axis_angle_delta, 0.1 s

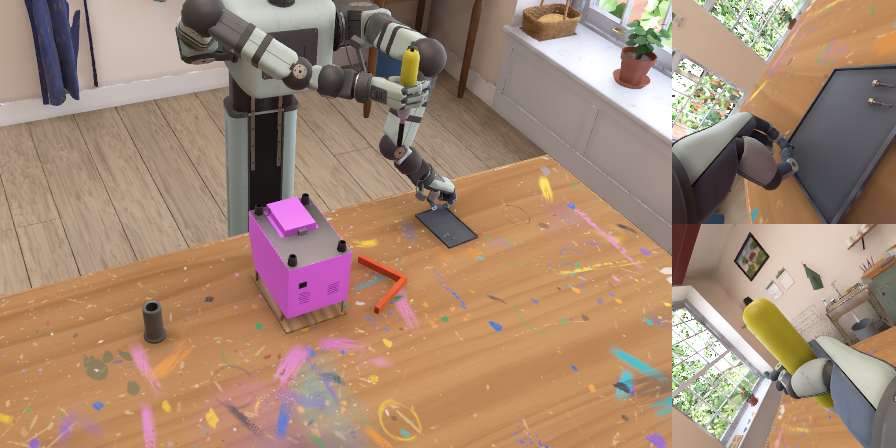R 558 150 479, 2 100 5, 100 -2 0, 0, tips 11 47 97, 17 37 102, 4 33 100, -10 37 101. L 420 338 9, 1 10 -99, -5 -99 -10, 0, tips 15 -34 89, 16 -45 91, 6 -38 53, -8 -36 47. Base. Camera 1753 -579 1218, -71 32 -63, 37 93 7

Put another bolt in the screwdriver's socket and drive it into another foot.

right position: 0.0 0.0 0.1; rotation: -0.90 -0.43 0.05 0.4; gripper: 0.0; thumb: 0.5 1.5 -0.9; index: -0.2 -1.3 -0.7; middle: 0.0 -0.1 -0.1; ring: 0.1 -0.2 -0.1
left position: 0.0 0.0 1.2; rotation: -0.21 -0.49 -0.85 0.1; thumb: 0.0 -0.3 -0.2; index: 0.0 0.4 -0.2; middle: 0.0 0.0 0.0; ring: 0.0 0.1 0.0
base: 0.0 0.0 0.0
